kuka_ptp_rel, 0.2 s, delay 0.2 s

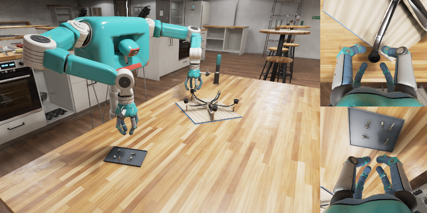R joints 57 72 -73 104 -99 71 58, 426 -371 86, 0 0 -100, -97 24 0, 22, tips 0 -18 123, 17 0 123, 0 18 123, -18 0 123. L joints 67 57 -80 108 -103 74 20, 421 239 90, 1 0 -100, 70 -71 0, 50, tips 0 32 123, 31 0 123, 0 -32 123, -32 0 123. Torso joints 465. Base. Camera 930 -890 512, -51 76 -41, 83 56 0

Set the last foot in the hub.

R: GRIP(21.8)
L: PTP_REL {A1 0.12, A2 0.45, A3 0.14, A4 0.56, A5 0.19, A6 0.18, A7 0.10}
L: GRIP(49.9)
